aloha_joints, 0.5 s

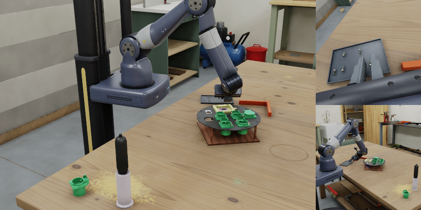R joints 6 61 89 51 71 28, 440 126 31, -28 77 -57, 94 35 0, 13. Torso joints 467. Base. Camera 808 -1482 652, -37 85 -38, 92 39 -2
[0.104, 1.061, 1.559, 0.887, 1.242, 0.490, 0.12, 0.467, 0.000, 0.000, 0.000]

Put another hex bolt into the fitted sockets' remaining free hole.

[0.103, 1.085, 1.551, 0.892, 1.232, 0.477, 0.12, 0.467, 0.000, 0.000, 0.000]
